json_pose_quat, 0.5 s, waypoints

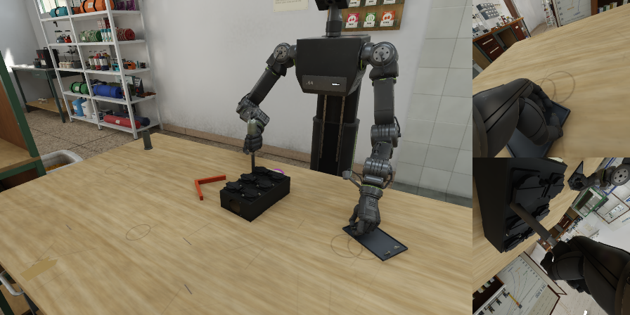R 589 -114 183, 96 -26 -13, 23 95 -20, 0, tips 30 53 86, 17 30 59, 5 26 62, -7 23 59, -18 23 58. L 600 293 4, 16 -31 -94, -88 -47 0, 8, tips 14 -24 90, 15 -54 92, 5 -37 63, -8 -34 55, -18 -33 50. Base. Camera 1338 426 577, -72 -55 -42, -59 81 -5
{"right": {"position": [0.589, -0.114, 0.183], "rotation": [0.641, 0.024, 0.752, -0.150], "gripper": 0.000, "thumb": [0.030, 0.053, 0.086], "index": [0.017, 0.030, 0.059], "middle": [0.005, 0.026, 0.062], "ring": [-0.007, 0.023, 0.059], "little": [-0.018, 0.023, 0.058]}, "left": {"position": [0.600, 0.293, 0.004], "rotation": [0.091, 0.846, -0.504, 0.150], "gripper": 0.008, "thumb": [0.014, -0.024, 0.090], "index": [0.015, -0.054, 0.092], "middle": [0.005, -0.037, 0.063], "ring": [-0.008, -0.034, 0.055], "little": [-0.018, -0.033, 0.050]}, "base": [0.000, 0.000, 0.000]}

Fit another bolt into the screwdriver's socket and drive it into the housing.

{"right": {"position": [0.589, -0.114, 0.184], "rotation": [0.640, 0.024, 0.753, -0.150], "thumb": [0.029, 0.055, 0.085], "index": [0.017, 0.037, 0.047], "middle": [0.005, 0.039, 0.049], "ring": [-0.009, 0.037, 0.045], "little": [-0.019, 0.034, 0.036]}, "left": {"position": [0.609, 0.297, 0.003], "gripper": 0.009, "thumb": [0.014, -0.024, 0.091], "middle": [0.005, -0.037, 0.062], "little": [-0.017, -0.032, 0.050]}}
